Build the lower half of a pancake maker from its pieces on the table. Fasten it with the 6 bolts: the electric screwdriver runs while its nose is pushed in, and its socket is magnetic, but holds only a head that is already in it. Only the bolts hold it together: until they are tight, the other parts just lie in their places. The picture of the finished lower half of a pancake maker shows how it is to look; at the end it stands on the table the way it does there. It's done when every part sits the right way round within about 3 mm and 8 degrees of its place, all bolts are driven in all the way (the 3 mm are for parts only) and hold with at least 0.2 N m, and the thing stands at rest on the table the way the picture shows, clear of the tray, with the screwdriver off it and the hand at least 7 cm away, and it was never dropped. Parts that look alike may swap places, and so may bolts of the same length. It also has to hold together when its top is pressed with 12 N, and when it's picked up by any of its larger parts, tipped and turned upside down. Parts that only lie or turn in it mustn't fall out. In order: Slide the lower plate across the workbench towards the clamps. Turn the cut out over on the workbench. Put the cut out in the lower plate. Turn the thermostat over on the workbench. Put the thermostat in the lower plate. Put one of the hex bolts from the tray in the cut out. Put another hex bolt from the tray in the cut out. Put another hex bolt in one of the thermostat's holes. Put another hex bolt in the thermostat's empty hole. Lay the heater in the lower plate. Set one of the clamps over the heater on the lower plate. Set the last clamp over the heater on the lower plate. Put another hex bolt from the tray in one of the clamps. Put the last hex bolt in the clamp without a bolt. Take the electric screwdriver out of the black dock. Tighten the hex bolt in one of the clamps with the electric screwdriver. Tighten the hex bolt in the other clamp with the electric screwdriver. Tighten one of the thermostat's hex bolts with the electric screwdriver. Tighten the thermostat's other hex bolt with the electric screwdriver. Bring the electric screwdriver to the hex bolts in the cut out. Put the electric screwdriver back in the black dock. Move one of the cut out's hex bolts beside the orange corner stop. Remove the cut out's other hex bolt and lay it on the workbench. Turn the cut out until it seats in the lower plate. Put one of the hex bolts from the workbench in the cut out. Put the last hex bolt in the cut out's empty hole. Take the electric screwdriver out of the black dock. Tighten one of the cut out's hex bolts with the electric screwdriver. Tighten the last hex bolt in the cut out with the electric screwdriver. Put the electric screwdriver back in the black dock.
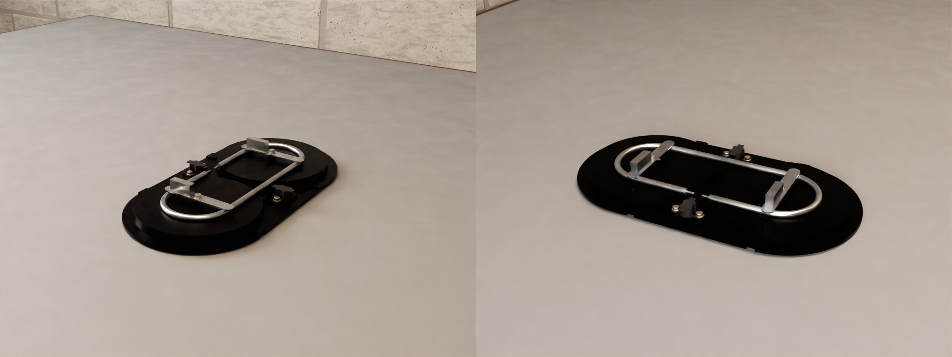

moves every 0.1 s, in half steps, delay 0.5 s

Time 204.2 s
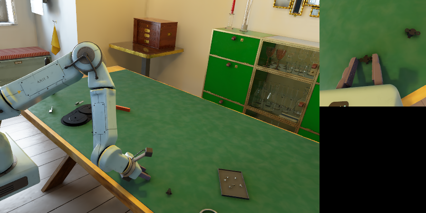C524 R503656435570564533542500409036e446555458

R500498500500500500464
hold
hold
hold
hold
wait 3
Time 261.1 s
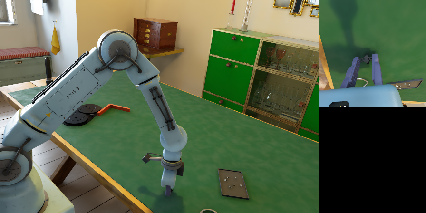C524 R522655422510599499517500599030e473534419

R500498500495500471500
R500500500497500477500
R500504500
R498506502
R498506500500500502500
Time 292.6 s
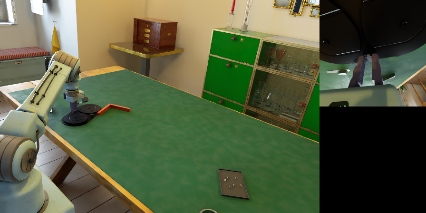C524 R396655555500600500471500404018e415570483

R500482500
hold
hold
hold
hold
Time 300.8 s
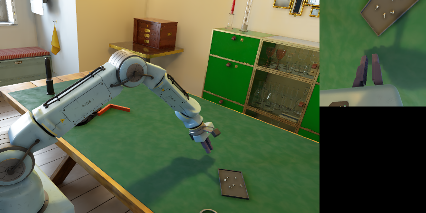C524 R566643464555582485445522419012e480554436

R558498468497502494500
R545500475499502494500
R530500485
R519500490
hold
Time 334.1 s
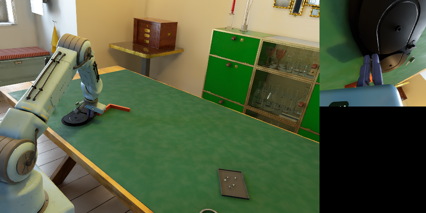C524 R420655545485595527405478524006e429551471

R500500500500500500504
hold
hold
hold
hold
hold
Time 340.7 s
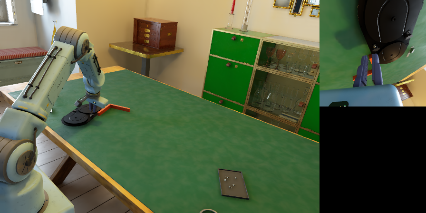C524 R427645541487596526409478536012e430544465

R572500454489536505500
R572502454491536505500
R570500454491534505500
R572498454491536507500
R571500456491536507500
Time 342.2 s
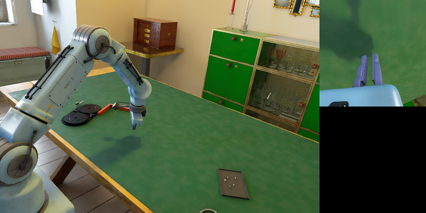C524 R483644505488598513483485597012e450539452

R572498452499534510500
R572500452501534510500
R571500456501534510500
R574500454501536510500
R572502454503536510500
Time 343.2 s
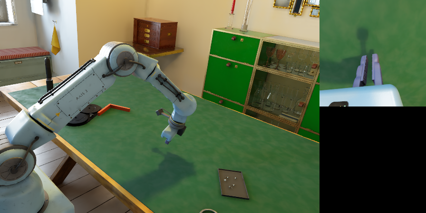C524 R524644480480596521550492586012e473548440

R572500454507534509500
R574500452507536507500
R572500452507534507500
R572498454509534507500
R572500454509536505500
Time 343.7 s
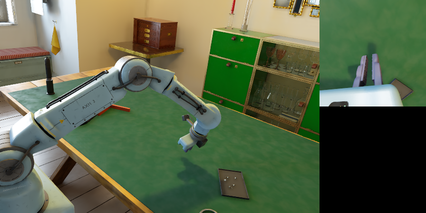C524 R546644465479592533578495562012e487558429

R574500452509536505500
R574500450511534505500
R572502452512534503500
R569502456512534503500
R559506462518528502500
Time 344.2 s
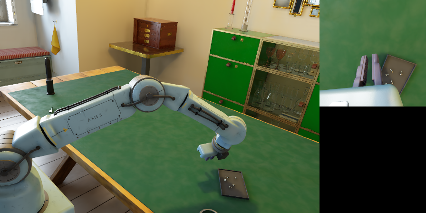C524 R566644452487588546595498532012e497569418

R541514472526520501500
R524520487532512500500
R513526495534504498500
R504524498534500498500
R500522500532500498500
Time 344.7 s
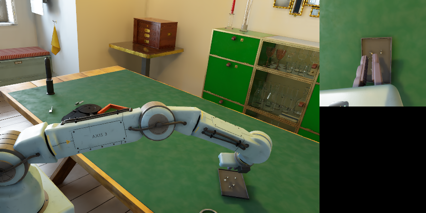C524 R585644440499581559600501502012e506585405

R500518500526500499500
R500512500516500500500
R500506500508500499500
R500502500504500498500
hold
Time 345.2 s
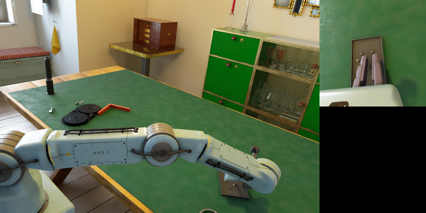C524 R588650438502561579600501497012e509594397

hold
hold
hold
hold
hold
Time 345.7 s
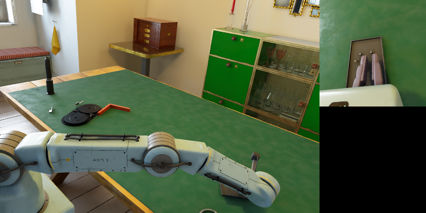C524 R588652438503552585600500496012e509599393

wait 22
R500502504500498500500
R501504508500494500500
R503506510500492500500
R501506512500490500500
R499504510500492500500
R497504506e494570495
Re496548496
Re498518498
Re502504500
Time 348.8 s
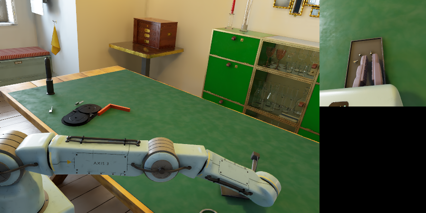C524 R589653439500552585600500500012e510605393

Re502500500
Re502500500
Re502500500
Re502500500
R498500502
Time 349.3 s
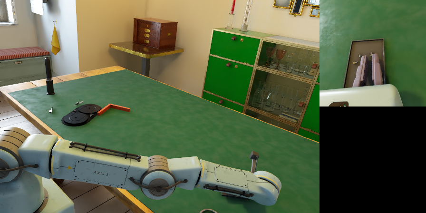C524 R588653440497552585600500504012e509619393

hold
hold
hold
hold
hold
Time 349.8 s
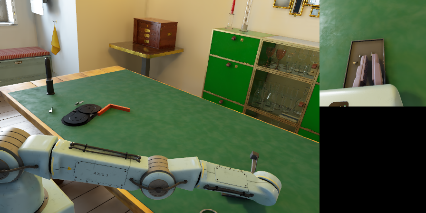C524 R588653440497552585600500504012e509619393

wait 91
R500496496e508446501
R499490492e512406501
R495486491e508420499
R495494491e504452496
R497492494e502476498
Re502492498
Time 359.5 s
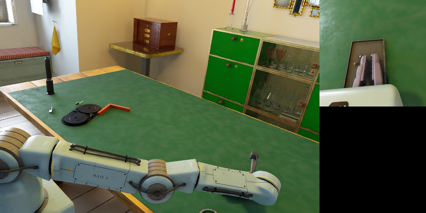C524 R588653441497552585600500504012e509618393

Re502500500
R500502500e502502500
Re502500500
hold
R498500502 B500499500
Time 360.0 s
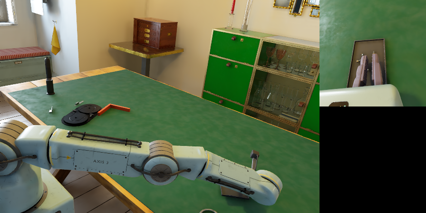C524 R587650439497552585600500504012e509605392

R496500504 B500497500
R493498507 B500495500
R489500509 B500493500
R487500513 B500491500
R484500514 B500489500
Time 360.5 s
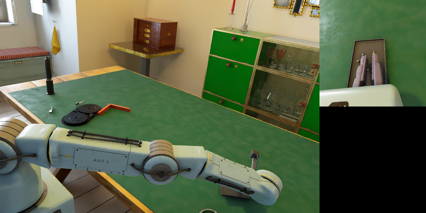C524 R587651439497552585600500504012e509605392

R482500516 B501488500
R480498518 B501487500
R480500520 B499486500
R478498520 B500485500
R478500520 B501485500
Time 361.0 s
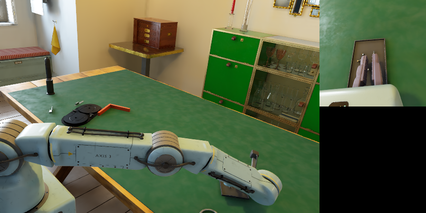C524 R587651439497552585600500504012e512596391

R479500524 B500485500
R476498519 B500484500
R477500522 B500484500
R478500520 B500485500
R480500518 B500486500
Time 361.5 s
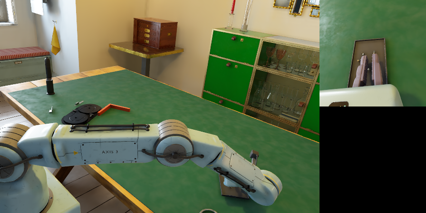C524 R587651439497552585600500503012e518584388

R480500520 B500487500
R482500516 B500488500
R484500514 B500489500
R487500513500498500500 B500490500
R489500511 B500492500
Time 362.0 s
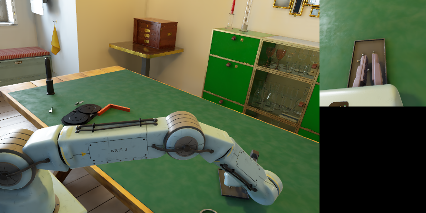C524 R587651439497552585600500504012e522577385

R491500509 B500494500
R493500505 B500496500
hold
R500500500
hold
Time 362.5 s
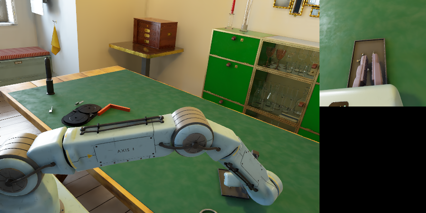C524 R587651439497552585600500504012e525574383

hold
hold
hold
hold
hold
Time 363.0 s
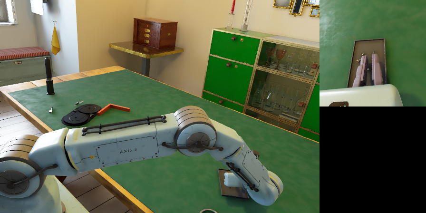C524 R587651439496552585600500504012e526573382

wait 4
R502502498500498500500
R506504497500496500500
R508506497500494500500
R508504497500492500500
hold
R502502498
R500500500
hold
hold
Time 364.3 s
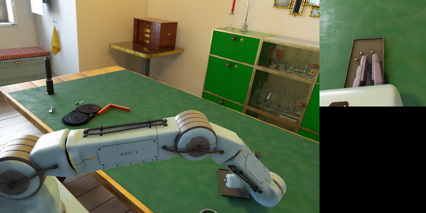C524 R589652438492552585600500509012e527577382

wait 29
R500500502
R499502506500502500500
R499504510500506500500
R499506512502508500500
R499506512502508500500
R500508514500508502500
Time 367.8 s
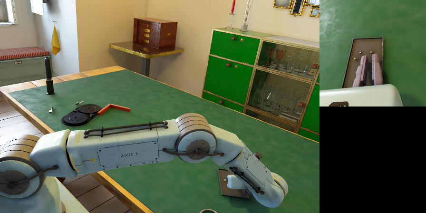C524 R589652438492552585600500509012e527578383

R500506514500508500500
R499506510
R499504506500502500500
R500506504
R500506504
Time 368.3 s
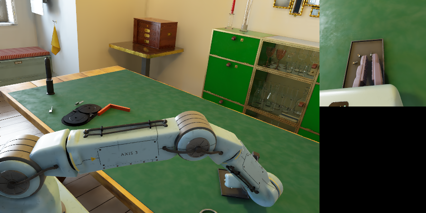C524 R589653441497552586600501503012e527577384

R500504502
R500502502
hold
hold
hold
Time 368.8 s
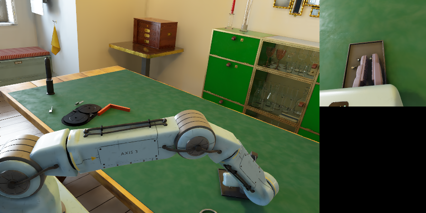C524 R589655443500552586600501500012e527577385

hold
hold
hold
R500502500
hold
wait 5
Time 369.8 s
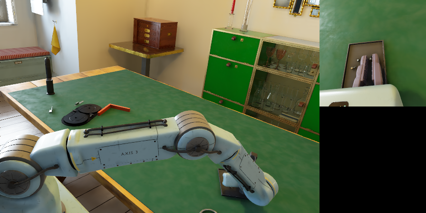C524 R589655443500552586600501500012e527578385

R500502500
hold
hold
hold
hold
hold
hold
R500504500500500500489
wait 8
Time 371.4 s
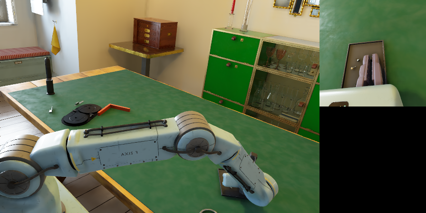C524 R589655443500551586600500500006e527578385

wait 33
R500502500498500500500
R500498500494500501500
R500492500488500501500
R500482500482500500500
R500476500474500499500
R500472502470500501500
R500470502468500500500
R500470500468500500500
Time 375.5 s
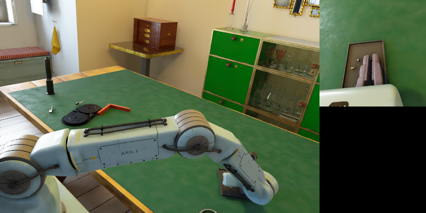C524 R589655443499555584600501500006e526576387

R500474500474500499500
R500484500482500500500
R500492500490502501500
hold
R502500498498500500500
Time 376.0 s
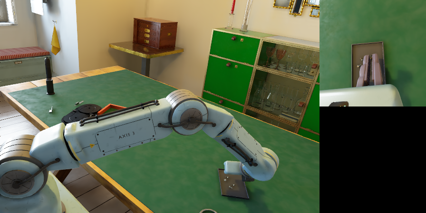C524 R588647443499576565600501500006e521565398

R502500498
hold
hold
hold
B500502500
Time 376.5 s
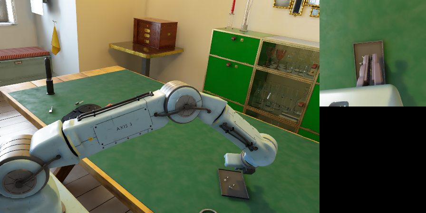C524 R588645443500581558600501499006e518563401

B500510500
B500523500
B500537500
B500548500
B499555500
B499557501
B500557501
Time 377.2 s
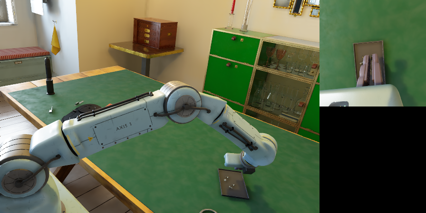C524 R588645444499582558600501500006e517563403

B500554500
B500547500
B499537500
B499524500
B501510500
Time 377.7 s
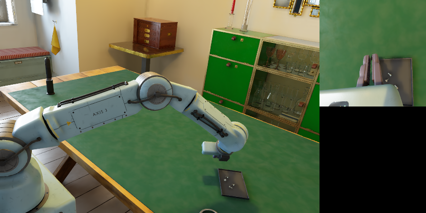C524 R568645462500582558600501500006e498563420

hold
hold
hold
hold
hold
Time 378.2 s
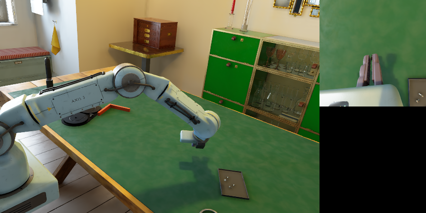C524 R550645479500582558600501500006e480563437

hold
hold
hold
hold
hold
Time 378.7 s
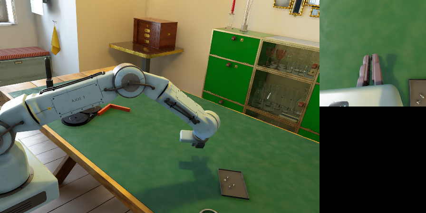C524 R551645478499582558600501500006e481563437

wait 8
R496500504
R489500507498500500500
R476500513496500502500
R463500522492502503500
R448500530490502503500
R435498539488502503500
R425498544485504504500
R418498549483504504500
